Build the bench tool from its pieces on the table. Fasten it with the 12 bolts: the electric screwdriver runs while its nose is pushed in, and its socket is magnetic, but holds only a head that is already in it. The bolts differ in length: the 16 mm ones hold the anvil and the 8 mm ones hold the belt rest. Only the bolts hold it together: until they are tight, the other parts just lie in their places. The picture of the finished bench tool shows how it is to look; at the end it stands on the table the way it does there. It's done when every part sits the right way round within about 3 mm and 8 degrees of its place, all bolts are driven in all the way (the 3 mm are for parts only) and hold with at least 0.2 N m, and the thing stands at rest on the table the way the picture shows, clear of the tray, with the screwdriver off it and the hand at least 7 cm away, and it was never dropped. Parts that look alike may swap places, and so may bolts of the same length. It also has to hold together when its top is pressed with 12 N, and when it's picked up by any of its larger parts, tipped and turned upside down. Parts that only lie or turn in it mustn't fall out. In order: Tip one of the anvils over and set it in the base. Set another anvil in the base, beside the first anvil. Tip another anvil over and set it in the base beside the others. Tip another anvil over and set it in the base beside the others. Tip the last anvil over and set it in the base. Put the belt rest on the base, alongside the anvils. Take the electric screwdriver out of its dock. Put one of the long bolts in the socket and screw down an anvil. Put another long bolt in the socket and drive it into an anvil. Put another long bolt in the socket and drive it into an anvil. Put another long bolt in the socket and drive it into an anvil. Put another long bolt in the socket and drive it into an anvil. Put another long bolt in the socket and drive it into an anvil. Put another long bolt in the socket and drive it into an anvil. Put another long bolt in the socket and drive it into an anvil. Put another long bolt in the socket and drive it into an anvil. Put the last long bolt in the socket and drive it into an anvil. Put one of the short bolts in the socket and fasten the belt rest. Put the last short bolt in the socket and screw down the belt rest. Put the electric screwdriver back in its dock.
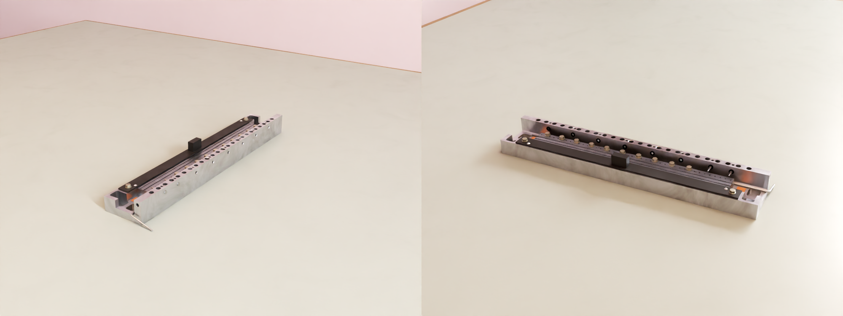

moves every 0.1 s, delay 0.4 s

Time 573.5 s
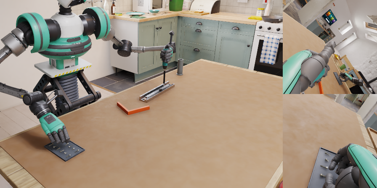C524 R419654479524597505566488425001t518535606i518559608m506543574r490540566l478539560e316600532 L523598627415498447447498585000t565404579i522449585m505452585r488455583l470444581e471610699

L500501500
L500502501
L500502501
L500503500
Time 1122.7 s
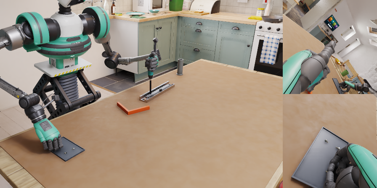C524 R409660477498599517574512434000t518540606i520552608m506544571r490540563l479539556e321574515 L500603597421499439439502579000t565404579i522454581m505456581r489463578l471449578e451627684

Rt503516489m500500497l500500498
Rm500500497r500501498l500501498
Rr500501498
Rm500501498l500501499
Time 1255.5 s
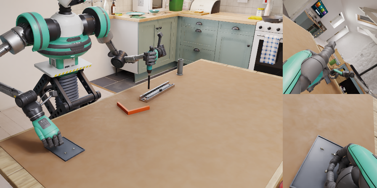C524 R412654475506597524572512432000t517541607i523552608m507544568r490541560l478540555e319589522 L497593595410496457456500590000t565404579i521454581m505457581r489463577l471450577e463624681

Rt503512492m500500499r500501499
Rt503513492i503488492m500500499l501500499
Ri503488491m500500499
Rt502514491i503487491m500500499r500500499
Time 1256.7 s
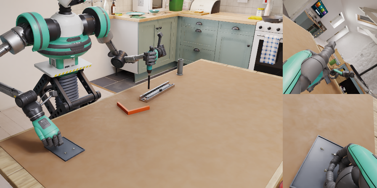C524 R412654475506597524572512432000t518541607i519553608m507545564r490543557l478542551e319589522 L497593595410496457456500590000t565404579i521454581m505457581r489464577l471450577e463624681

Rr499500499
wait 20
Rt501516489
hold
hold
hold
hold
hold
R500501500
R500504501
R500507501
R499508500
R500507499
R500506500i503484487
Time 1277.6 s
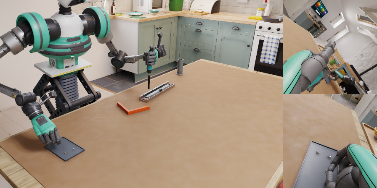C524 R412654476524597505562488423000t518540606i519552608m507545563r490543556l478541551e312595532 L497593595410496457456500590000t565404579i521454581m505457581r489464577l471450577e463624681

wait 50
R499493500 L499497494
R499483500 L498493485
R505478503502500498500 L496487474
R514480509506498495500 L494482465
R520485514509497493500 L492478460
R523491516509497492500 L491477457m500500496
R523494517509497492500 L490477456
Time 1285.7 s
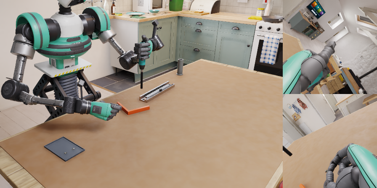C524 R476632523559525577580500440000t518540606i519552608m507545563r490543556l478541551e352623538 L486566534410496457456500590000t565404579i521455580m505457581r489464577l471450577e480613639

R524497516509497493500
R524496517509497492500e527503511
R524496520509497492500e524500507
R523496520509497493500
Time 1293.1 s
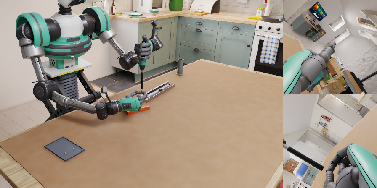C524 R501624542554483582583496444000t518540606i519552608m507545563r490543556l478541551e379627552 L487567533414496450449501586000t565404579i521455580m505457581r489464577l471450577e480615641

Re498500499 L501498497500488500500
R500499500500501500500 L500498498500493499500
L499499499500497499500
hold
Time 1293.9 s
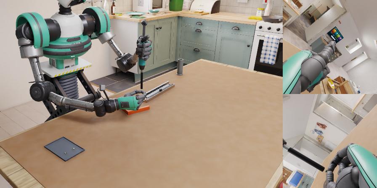C524 R501623542562483577578496437000t518540606i519552608m507545563r490543556l478541551e375629553 L489567529433496426426501567000t565404579i521455580m505457581r489464577l471450577e476619645

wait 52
R500498500500499500500
R500497499
R500497498
R500497499
R501497500
R501498501
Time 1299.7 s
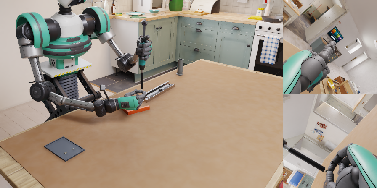C524 R501623541561483577578496438000t518540606i519552608m507545563r490543556l478541551e375629552 L489567529433496426426501567000t565404579i521455580m505457581r489464577l471450577e476619645

R500498502
R499498502
R498498501
R498498499
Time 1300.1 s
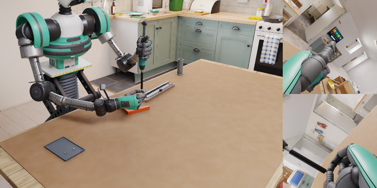C524 R501622541561483577578496438000t518540606i519552608m507545563r490543556l478541551e376628552 L489566529433496426426501567000t565404579i521455580m505457581r489464577l471450577e476619645

R499499498
hold
R500499501
R500498502
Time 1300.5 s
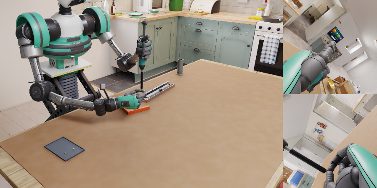C524 R500622541561483577578496438000t518540606i519552608m507545563r490543556l478541551e375629552 L489566529433497426426501567000t565404579i521455580m505457581r489464577l471450577e476619645

hold
hold
R500497500
hold
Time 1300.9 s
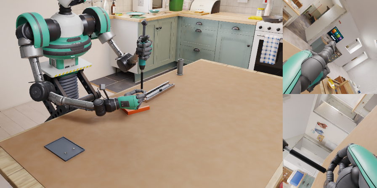C524 R501622541561483577578496438000t518540606i519552608m507545563r490543556l478541551e375629552 L489566529433497426426501567000t565404579i521455580m505457581r489464577l471450577e476619645

R499497500
R500499500 L499499500
hold
L500500501500500500500
L500500501
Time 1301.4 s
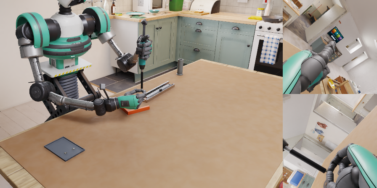C524 R501621541561483577578496438000t518540606i519552608m507545563r490543556l478541551e375629552 L489566529433497426426501567000t565404579i521455580m505457581r489464577l471450577e476619645

hold
R499499501
hold
hold
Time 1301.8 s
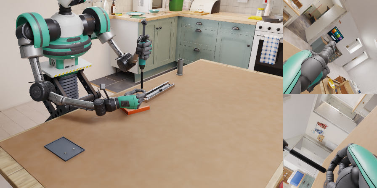C524 R501622541561483577578496438000t518540606i519552608m507545563r490543556l478541551e375628552 L489566529433497426426501567000t565404579i521455580m505457581r489464577l471450577e476619645

hold
R500499500
hold
hold
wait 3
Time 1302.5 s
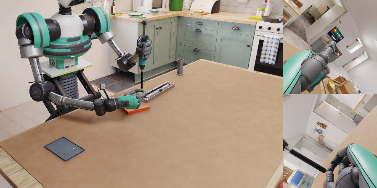C524 R501622541561483577578496438000t518540606i519552608m507545563r490543556l478541551e375629552 L489566529433497426426501567000t565404579i521455580m505457581r489464577l471450577e476619645

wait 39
R500499501500502500500
R499499501500508500500
R499499501500513500500
R498499502500515500500
R498498502500514500500
R499498501500509500500
R500498500500501500500
R501498500500491500500
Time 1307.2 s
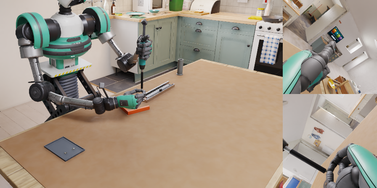C524 R501622541571483569569496428000t518540606i519552608m507545563r490543556l478541551e372631559 L489566529433497426426501567000t565404579i521455580m505457581r489464577l471450577e476619645

R501499499500484500500
R501499498500481500500
R501499498500481500500
R501499499500481500500
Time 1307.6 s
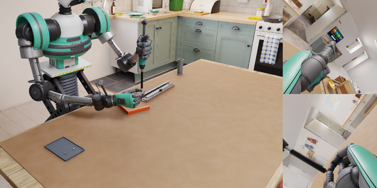C524 R501621541576483563563496423000t518540606i519552608m507545563r490543556l478541551e371631559 L489566530433497426426501567000t565404579i521455580m505457581r489464577l471450577e477619645

R501499500500483500500
R501499500500487500500
R500499500499492500500
R499498500
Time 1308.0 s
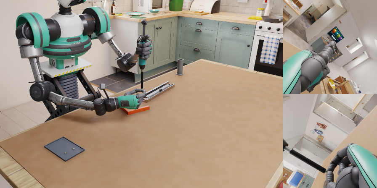C524 R501622541553483583584496446000t518540606i519552608m507545563r490543556l478541551e378627549 L489566529433497426426501567000t565404579i521455580m505457581r489464577l471450577e476619645

hold
hold
hold
hold
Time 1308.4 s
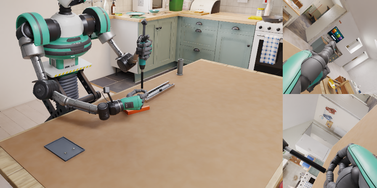C524 R500622542542483589590496457000t518540606i519552608m507545563r490543556l478541551e383623545 L489566529433497426426501567000t565404579i521455580m505457581r489464577l471450577e476619645

hold
hold
hold
hold
hold
hold
Ri504484489
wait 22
Rt503517488
hold
hold
hold
hold
hold
hold
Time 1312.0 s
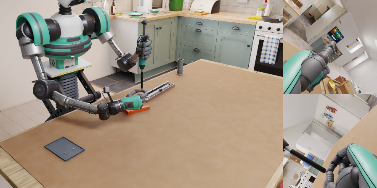C524 R500621542542483589590496457000t518540606i519552608m507545563r490543556l478541551e383623545 L489566529433497426426501567000t565404579i521455580m505457581r489464577l471450577e477619645

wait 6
Ri503485489
hold
hold
Ri503485489
hold
hold
hold
hold
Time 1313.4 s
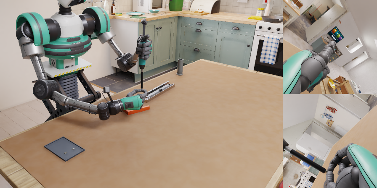C524 R500621542542483589590496457000t518540606i519552608m507545563r490543556l478541551e383623545 L489566529433497426426501567000t565404579i521455580m505457581r489464577l471450577e477619645

hold
hold
hold
hold
hold
hold
hold
hold
hold
hold
hold
hold
Ri503485490
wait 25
R500500500t504517487
R500501500
R500503501
R499504501
hold
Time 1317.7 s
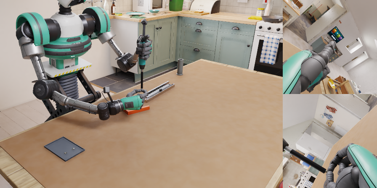C524 R500622542542483589590496457000t518540606i519552608m507545563r490543556l478541551e383623545 L489566529433497426426501567000t565404579i521455580m505457581r489464577l471450577e476619645

R500502500
R500501500
hold
hold
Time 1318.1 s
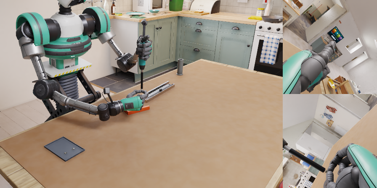C524 R500623542542483589590496457000t518540606i519552608m507545563r490543556l478541551e383623546 L489566529433497426426501567000t565404579i521455580m505457581r489464577l471450577e476619645

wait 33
Ri503486491
hold
hold
hold
hold
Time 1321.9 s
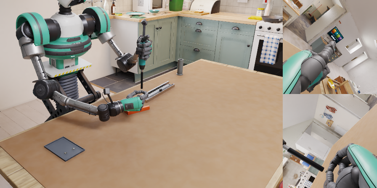C524 R500623542542483589590496457000t518540606i519552608m507545563r490543556l478541551e384623546 L489566529433496426426501567000t565404579i521455580m505457581r489464577l471450577e476619645

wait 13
Rt504518487
hold
hold
hold
R500499501500501500500
R500497501500505500500
R499495501500508500500
R499495501500506500500
R500496501
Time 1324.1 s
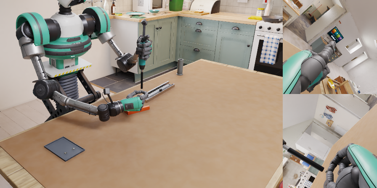C524 R500623542543483589590496456000t518540607i519552608m507545563r490543556l478541551e383623546 L489566529433496426426501567000t565404579i521455580m505457581r489464577l471450577e476619645

R500498501
R499499500
R498499499
R499498498e499499496
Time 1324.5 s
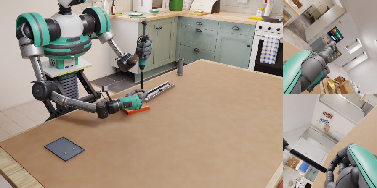C524 R501621542549483585586496450000t518540607i519552608m507545563r490543556l478541551e380626548 L489566529433497426426501567000t565404579i521455580m505457581r489464577l471450577e476619645

R500499499
R501499500
R501499502t504518486
R501499503
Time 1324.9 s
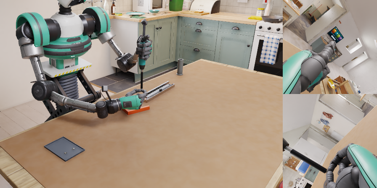C524 R500621541549483585586496450000t518540607i519552608m507545563r490543556l478541551e380626548 L489566529433497426426501567000t565404579i521455580m505457581r489464577l471450577e476619645

R500498502
hold
R500498500
R500498500
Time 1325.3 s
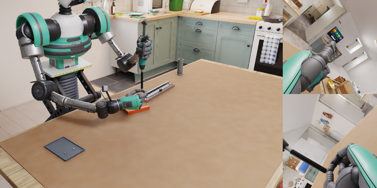C524 R501621542549483585586496450000t518540607i519552608m507545563r490543556l478541551e380625548 L489566529433497426426501567000t565404579i521455580m505457581r489464577l471450577e476619645

R500497500
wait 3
R500499500 L500499500500500500500
hold
hold
